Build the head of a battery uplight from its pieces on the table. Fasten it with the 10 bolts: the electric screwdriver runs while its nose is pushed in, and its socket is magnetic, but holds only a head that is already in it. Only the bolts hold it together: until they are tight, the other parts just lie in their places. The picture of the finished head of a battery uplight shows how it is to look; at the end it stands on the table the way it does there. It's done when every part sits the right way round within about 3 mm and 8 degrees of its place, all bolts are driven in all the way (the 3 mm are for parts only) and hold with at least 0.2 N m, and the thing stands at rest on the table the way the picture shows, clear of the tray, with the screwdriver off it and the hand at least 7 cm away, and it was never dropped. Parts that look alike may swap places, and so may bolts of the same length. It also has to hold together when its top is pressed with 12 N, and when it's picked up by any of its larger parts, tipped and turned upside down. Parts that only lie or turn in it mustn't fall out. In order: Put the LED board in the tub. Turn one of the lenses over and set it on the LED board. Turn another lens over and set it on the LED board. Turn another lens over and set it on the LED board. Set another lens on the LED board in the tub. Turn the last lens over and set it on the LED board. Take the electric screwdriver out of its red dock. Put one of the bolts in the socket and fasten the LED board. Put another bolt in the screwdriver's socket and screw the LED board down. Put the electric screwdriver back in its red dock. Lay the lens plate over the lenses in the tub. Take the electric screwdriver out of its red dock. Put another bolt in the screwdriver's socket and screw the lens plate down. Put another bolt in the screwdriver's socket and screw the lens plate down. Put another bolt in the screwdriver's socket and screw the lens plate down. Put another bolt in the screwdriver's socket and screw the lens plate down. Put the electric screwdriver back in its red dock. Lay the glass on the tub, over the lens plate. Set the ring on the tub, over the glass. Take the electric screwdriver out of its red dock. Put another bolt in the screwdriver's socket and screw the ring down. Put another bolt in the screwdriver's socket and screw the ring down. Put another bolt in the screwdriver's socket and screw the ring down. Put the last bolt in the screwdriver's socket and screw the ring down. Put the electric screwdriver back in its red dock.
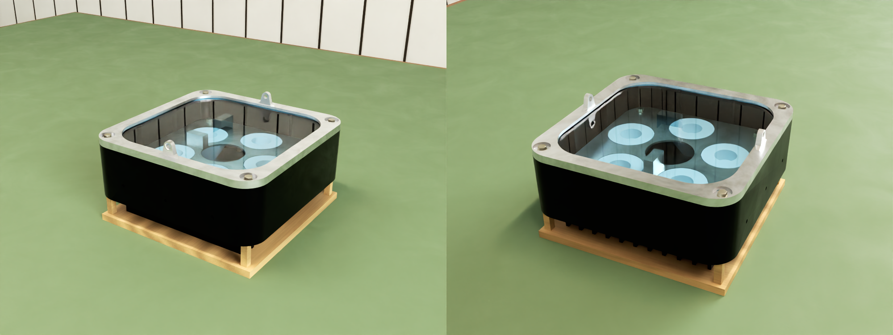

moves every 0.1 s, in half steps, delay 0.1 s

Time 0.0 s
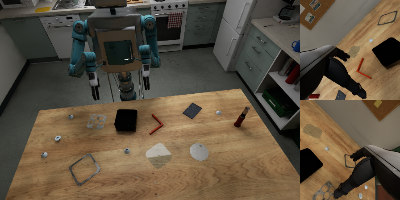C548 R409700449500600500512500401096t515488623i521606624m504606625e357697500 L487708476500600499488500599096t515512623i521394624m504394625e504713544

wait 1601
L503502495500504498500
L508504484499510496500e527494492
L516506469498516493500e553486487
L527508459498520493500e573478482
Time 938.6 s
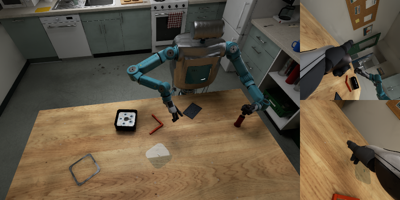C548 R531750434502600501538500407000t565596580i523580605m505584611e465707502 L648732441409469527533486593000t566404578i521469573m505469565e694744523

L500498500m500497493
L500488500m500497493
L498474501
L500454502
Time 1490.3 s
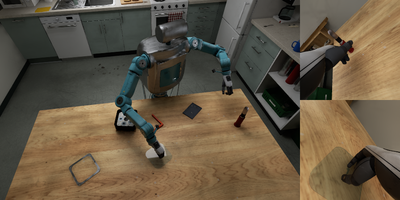C548 R507781377501600501559500420014t515527624i515567625m507543574e447731452 L641750493501600499470501596000t564404579i523420605m505416611e646719586

Ri501492498m500500497
Rt500506499i501493499m500500497
R500502500m500500497
R500504500t500507498i500493498m500500497
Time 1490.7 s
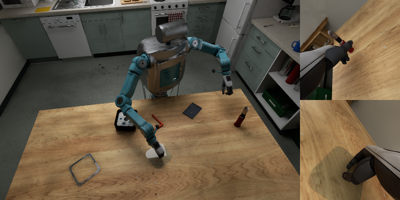C548 R507781377500600501559500420005t516532623i516561624m507543570e447731452 L641750493501600499470501596000t564404579i523420605m505416611e646719586

R500506500i500492498m500500497
R498508501t500506499i500494499m500500497
R498510501t501505499i501496499m500500497
Rt500503499i500498499m500501498
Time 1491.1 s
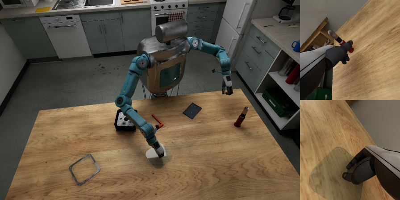C548 R507781377501600500559500420005t515532624i516560625m507544566e447731452 L641750493501600499470501596000t564404579i523420605m505416611e646719586

Rt501507498i501494498
R498508500t501508498i501492498m500501499
Rm500501499
R498506501
Rt501509498
hold
Rm500500499
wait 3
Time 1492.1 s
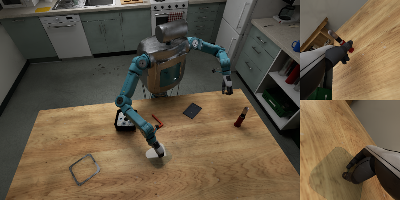C548 R507781377501600501559500420006t516533624i516561625m507545562e447731452 L641750493501600499470501596000t564404579i523420605m505416611e646719586

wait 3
Re512520509
hold
Rt500508498
hold
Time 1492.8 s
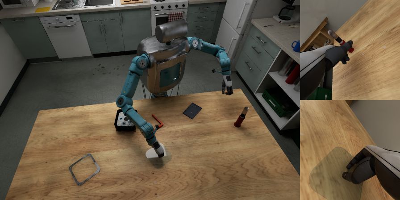C548 R507781377501600501559500420006t516533624i516561625m507545562e448733453 L641750493501600499470501596000t564404579i523420605m505416611e646719586

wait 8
R498504500
R498498500
R500488502
R498468500i501491497
R499448498t501509497i502490497
